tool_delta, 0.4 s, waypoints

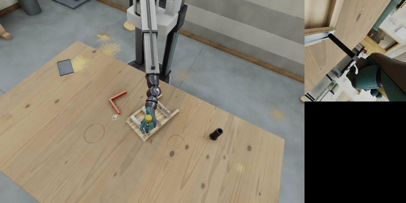R -6 803 326, -73 11 -68, 68 16 -71, 0, tips 36 64 103, 19 31 74, 6 29 74, -8 26 69, -20 27 69. Base. Camera 943, 6 84 54, 100 -7 0

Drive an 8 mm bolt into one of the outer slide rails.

R503501500500500500500t499502499i501499494m500500499r500503486l503499478 B500500500
